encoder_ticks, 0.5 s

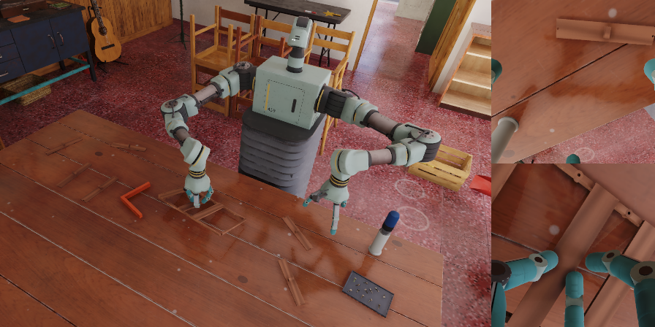R joints 77 26 -82 85 -139 112 116, 550 -129 60, -1 0 -100, 8 100 0, 22, tips 0 -26 146, 19 11 145, -7 6 145. L joints 104 64 -107 119 -118 101 -68, 415 331 139, 0 0 -100, 0 -100 0, 142, tips 0 82 147, 71 -41 147, -71 -41 147. Torso joints 305. Base. Camera 1278 366 997, -71 -30 -64, -45 89 8
2926,2343,1118,3015,471,3322,3371,22,0,-26,146,19,11,145,-7,6,145,3233,2781,834,3399,708,3195,1276,142,0,82,147,71,-41,147,-71,-41,147,305,0,0,2048

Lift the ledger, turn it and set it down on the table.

2956,2363,1070,3000,530,3265,3078,19,0,-24,146,20,11,145,-6,4,144,3233,2781,834,3399,708,3195,1276,142,0,82,147,71,-41,147,-71,-41,147,305,0,0,2048
